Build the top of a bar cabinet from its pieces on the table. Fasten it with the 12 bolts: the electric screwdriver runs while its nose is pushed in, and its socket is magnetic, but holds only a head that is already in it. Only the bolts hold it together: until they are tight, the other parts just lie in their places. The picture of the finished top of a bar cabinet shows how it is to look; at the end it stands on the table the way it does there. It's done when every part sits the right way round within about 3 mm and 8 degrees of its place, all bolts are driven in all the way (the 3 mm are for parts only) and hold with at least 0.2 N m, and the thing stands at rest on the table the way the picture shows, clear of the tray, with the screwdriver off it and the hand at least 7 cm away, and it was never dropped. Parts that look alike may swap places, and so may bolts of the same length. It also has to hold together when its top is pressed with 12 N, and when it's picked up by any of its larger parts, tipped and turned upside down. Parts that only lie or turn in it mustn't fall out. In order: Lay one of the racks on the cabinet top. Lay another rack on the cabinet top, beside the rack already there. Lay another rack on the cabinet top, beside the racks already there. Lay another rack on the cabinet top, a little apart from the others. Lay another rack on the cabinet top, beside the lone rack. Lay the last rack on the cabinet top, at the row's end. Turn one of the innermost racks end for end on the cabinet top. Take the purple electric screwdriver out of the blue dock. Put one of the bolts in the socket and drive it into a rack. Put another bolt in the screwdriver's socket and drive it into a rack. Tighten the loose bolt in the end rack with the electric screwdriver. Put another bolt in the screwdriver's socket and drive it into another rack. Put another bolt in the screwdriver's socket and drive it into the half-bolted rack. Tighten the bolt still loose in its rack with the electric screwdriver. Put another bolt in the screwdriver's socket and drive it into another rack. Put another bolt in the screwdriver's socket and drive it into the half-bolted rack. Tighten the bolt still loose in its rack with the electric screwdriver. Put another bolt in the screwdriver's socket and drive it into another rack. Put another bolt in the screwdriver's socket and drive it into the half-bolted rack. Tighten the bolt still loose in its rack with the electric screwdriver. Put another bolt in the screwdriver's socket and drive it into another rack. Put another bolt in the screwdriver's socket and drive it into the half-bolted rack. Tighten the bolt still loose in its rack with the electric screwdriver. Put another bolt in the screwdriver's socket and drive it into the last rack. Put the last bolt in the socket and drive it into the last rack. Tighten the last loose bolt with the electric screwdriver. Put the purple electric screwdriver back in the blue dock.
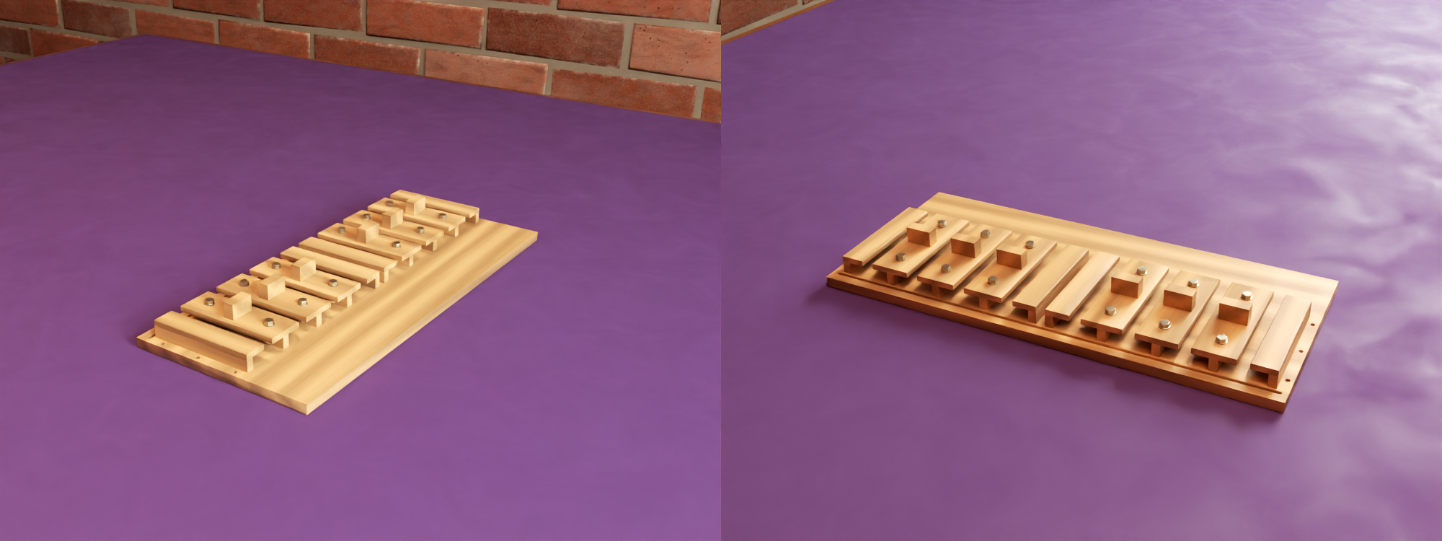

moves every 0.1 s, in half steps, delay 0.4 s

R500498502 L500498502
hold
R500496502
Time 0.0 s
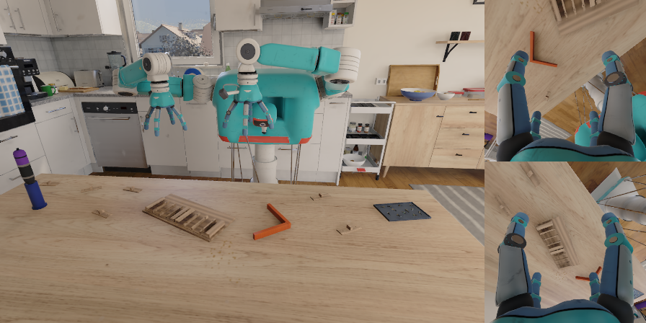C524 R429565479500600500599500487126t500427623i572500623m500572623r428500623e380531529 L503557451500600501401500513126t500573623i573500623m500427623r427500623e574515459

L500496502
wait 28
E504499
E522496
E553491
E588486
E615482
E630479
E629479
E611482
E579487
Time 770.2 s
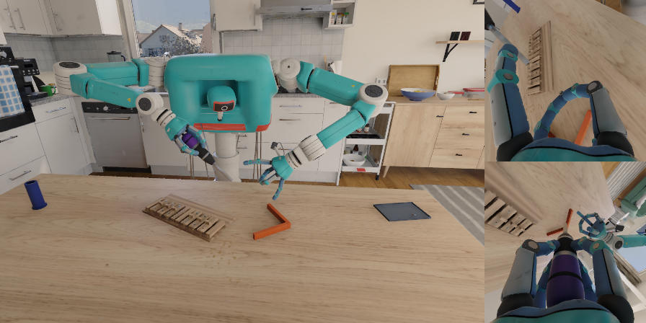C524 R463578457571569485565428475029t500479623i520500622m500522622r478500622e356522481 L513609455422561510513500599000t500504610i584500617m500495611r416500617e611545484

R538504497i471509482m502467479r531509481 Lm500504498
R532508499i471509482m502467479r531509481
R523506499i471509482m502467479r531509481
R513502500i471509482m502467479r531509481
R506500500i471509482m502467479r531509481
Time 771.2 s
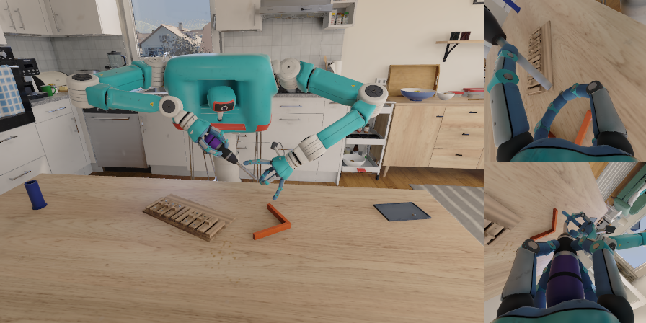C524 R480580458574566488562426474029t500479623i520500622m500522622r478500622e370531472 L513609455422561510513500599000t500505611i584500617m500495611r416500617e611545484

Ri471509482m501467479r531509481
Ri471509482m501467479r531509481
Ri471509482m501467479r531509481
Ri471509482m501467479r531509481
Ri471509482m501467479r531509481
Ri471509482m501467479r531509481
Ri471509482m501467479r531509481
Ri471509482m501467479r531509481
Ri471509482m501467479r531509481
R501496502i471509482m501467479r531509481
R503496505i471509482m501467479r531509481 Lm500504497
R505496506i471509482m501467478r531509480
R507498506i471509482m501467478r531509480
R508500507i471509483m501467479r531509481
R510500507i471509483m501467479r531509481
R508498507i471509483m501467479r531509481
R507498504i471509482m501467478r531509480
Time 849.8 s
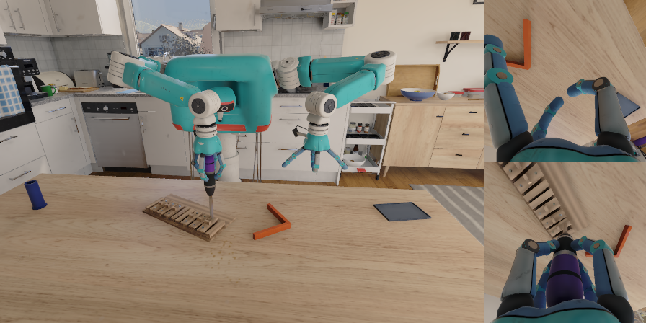C524 R473589430499600499595501469029t500479623i521500622m500522622r478500622e411515462 L556594444500600500513500599012t500513611i596500609m500487611r404500608e614518483

Rt498518491i480510490m491468480r532509479
Rt498518491i480510490m491468480r532509479
Rt498518491i480510490m491468480r532509479
Rt498518491i480510490m491468480r532509479
Rt498518491i480510490m491468480r532509479
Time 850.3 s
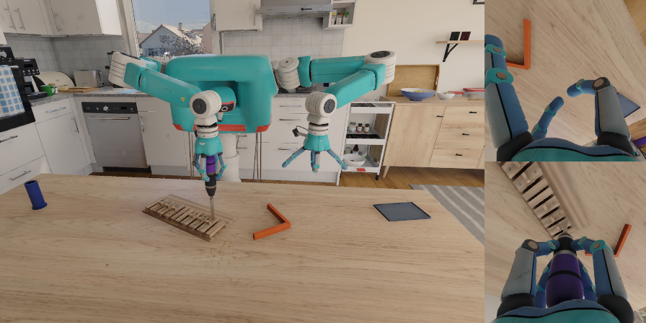C524 R473589429499600499595501469029t500479623i521500622m500522622r478500622e412515462 L556594444500600500513500599012t500513611i596500609m500487611r404500608e614518483

Rt498518491i480510490m491468480r532509479
Rt498518491i480510490m491468480r532509479
Rt498518491i480510490m491468480r532509479
Rt498518491i480510490m491468480r532509479
Rt498518491i480510490m491468480r532509479
Rt498518491i480510490m491468480r532509479
Rt498518491i480510490m491468480r532509479
Rt498518491i480510490m491468480r532509479
Rt498518491i480510490m491468480r532509479
Rt498518491i480510490m491468480r532509479
Rt498518491i480510490m491468480r532509479
Rt498518491i480510490m491468480r532509479
Rt498518491i480510490m491468480r532509479
Rt498518491i480510490m491468480r532509479
Rt498518491i480510490m491468480r532509479
Rt498518491i480510490m491468480r532509479
Rt498518491i480510490m491468480r532509479
Rt498518491i480510490m491468480r532509479
Rt498518491i480510490m491468480r532509479
Rt498518491i480510490m491468480r532509479
Rt498518491i480510490m491468480r532509479
Rt498518491i480510490m491468480r532509479
Rt498518491i480510490m491468480r532509479
Rt498518491i480510490m491468480r532509479
Rt498518491i480510490m491468480r532509479
Rt498518491i480510490m491468480r532509479
Rt498518491i480510490m491468480r532509479
Rt498518491i480510490m491468480r532509479
Rt498518491i480510490m491468480r532509479
Rt498518491i480510490m491468480r532509479
Rt498518491i480510490m491468480r532509479
Rt498518491i480510490m491468480r532509479
Rt498518491i480510490m491468480r532509479
Rt498518491i480510490m491468480r532509479
Rt498518491i480510490m491468480r532509479
Rt498518491i480510490m491468480r532509479
Rt498518491i480510490m491468480r532509479
Rt498518491i480510490m491468480r532509479
Rt498518491i480510490m491468480r532509479
Rt498518491i480510490m491468480r532509479
Rt498518490i480510490m491468479r532509479
Rt498518490i480510490m491468479r532509479
Rt498518491i480510490m491468480r532509479
Rt498518491i480510490m491468480r532509479
Rt498518491i480510490m491468480r532509479
Rt498518491i480510490m491468480r533509479
Rt498518491i480510490m491468480r532509479
Rt498518491i480510490m491468480r532509479
Rt498518491i480510490m491468480r532509479
Rt498518491i480510490m491468480r532509479
Rt498518491i480510490m491468480r532509479
Rt498518491i480510490m491468480r532509479
R501496502t498518491i480510490m491468480r532509479
R501498502t498518491i480510490m491468480r532509479
R499498502t498518490i480510490m491468479r532509479
R499498502t498518491i480510490m491468480r532509479
R499498502t498518491i480510490m491468480r532509479
R499498502t498518491i480510490m491468480r532509479
R499494502t498518491i480510491m491468480r532509480
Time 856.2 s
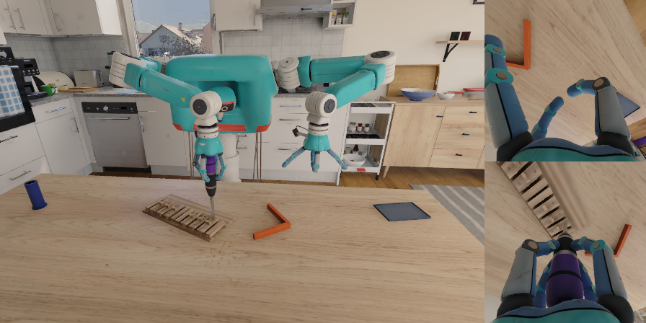C524 R473590429499600499595501469029t500479623i521500622m500522622r478500622e412516462 L556594444500600500513500599012t500513611i596500609m500487611r404500608e614518483

Rt498518491i480510490m491468480r532509480
Rt498518491i480510491m491468480r532509480
Rt498518491i480510490m491468480r532509480
Rt498518491i480510490m491468480r532509479
Rt498518491i480510490m491468480r532509480
Rt498518491i480510490m491468480r532509480
Rt498518491i480510490m491468480r532509480
Rt498518491i480510490m491468480r532509480
Rt498518491i480510490m491468480r532509480
Rt498518491i480510490m491468480r532509480
Rt498518491i480510490m491468480r532509480
Rt498518491i480510490m491468480r532509480
Rt498518491i480510490m491468480r532509480
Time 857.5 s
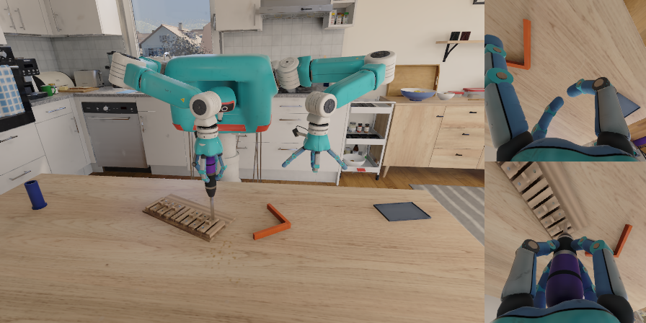C524 R473590429499600499595501469029t500479623i521500622m500522622r478500622e412516462 L556594445500600500513500599012t500513611i596500609m500487611r404500608e614518483

Rt498518491i480510490m491468480r532509480
Rt498518491i480510490m491468480r532509480
R501496502t498518491i480510490m491468480r532509480
Rt498518491i480510490m491468480r532509480
R501498502t498518491i480510490m491468480r532509480
R499502502t498518491i480510490m491468480r532509480
R499504502t498518491i480510490m491468480r532509480
R499506502t498518491i480510490m491468480r532509480
R499506502t498518491i480510490m491468480r532509480
R499506502t498518491i480510490m491468480r532509480
Rt498518491i480510490m491468480r532509480
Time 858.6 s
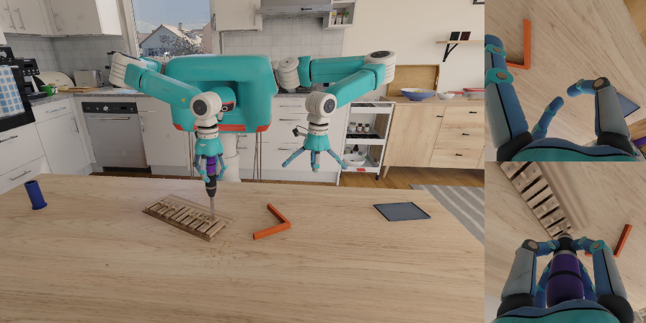C524 R473590429499600499595501469029t500479623i521500622m500522622r478500622e412516462 L556594445500600500513500599012t500513611i596500609m500487611r404500608e614518483

Rt498518491i480510490m491468480r532509480
Rt498518491i480510490m491468480r532509480
Rt498518491i480510490m491468480r532509480
Rt498518491i480510490m491468480r532509480
Rt498518491i480510490m491468480r532509480
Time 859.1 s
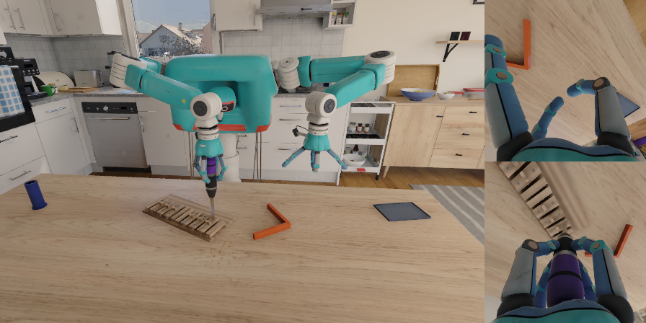C524 R474591429499600499595501469029t500479623i521500622m500522622r478500622e412517462 L556594445500600500513500599012t500513611i596500609m500487611r404500608e614518483

Rt498518491i480510490m491468480r532509480
Rt498518491i480510490m491468480r532509480
Rt498518491i480510490m491468480r532509480
Rt498518491i480510490m491468480r532509480
Rt498518491i480510490m491468480r532509480
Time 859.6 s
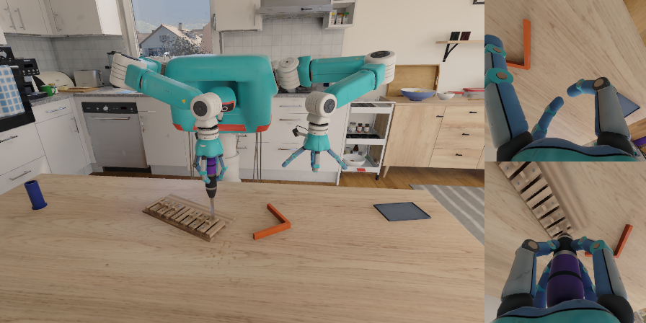C524 R474591429499600499595501469029t500479623i521500622m500522622r478500622e412517462 L556594445500600500513500599012t500513611i596500609m500487611r404500608e614518483

Rt498518491i480510490m491468480r532509480
Rt498518491i480510490m491468480r532509480
Rt498518491i480510490m491468480r532509480
Rt498518491i480510490m491468480r532509480
Rt498518491i480510490m491468480r532509480
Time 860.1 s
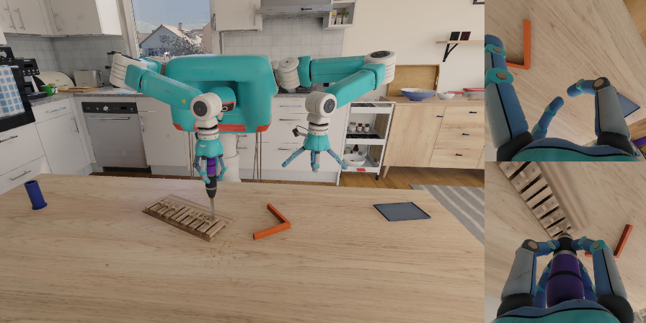C524 R474591429499600499595501469029t500479623i521500622m500522622r478500622e412517462 L556594445500600500513500599012t500513611i596500609m500487611r404500608e614518483

Rt498518491i480510490m491468480r532509480
Rt498518491i480510489m491468480r532509480
Rt498518491i480510489m491468480r532509480
Rt498518491i480510490m491468480r531509481
Rt498518491i480510490m491468480r531509481
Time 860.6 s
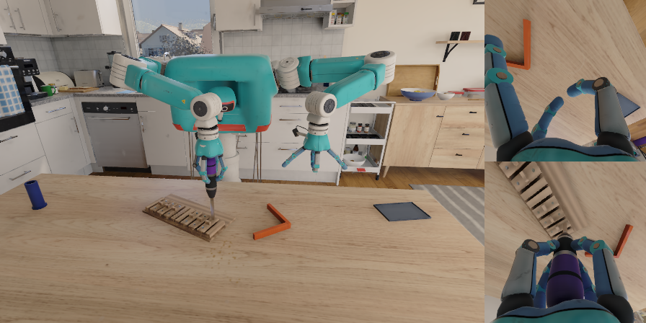C524 R474591429499600499595501469029t500479623i521500622m500522622r478500622e412517462 L556594445500600500513500599012t500513611i596500609m500487611r404500608e614518483

Rt498518491i480510490m491468480r531509481
Rt498518491i480510490m491468480r532509480
Rt498518491i480510490m491468480r532509480
Rt498518491i480510490m491468480r531509481
Rt498518491i480510490m491468480r531509481
